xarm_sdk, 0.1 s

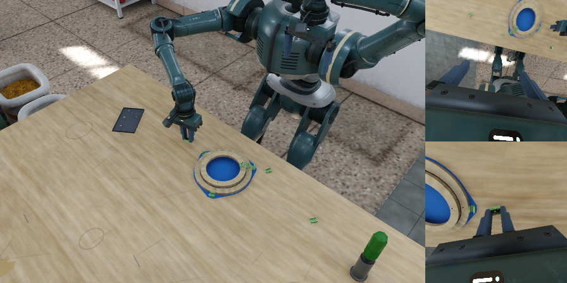R 458 -126 821, 0 0 -100, 25 -97 0, 20. L 285 207 1216, 0 0 -100, 0 -100 0, 110. Base. Camera 1043 619 1759, -48 -51 -72, -70 71 -3
right.set_servo_cartesian([457.8, -126.0, 820.8, -179.9, 0.1, 14.2])
right.set_gripper_position(151)
left.set_servo_cartesian([284.7, 207.1, 1215.7, 179.9, 0.0, 0.0])
left.set_gripper_position(850)
base.move(0.0, 0.0, 0.0)

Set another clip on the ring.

right.set_servo_cartesian([453.6, -91.0, 829.8, -179.9, 0.1, 37.2])
right.set_gripper_position(0)
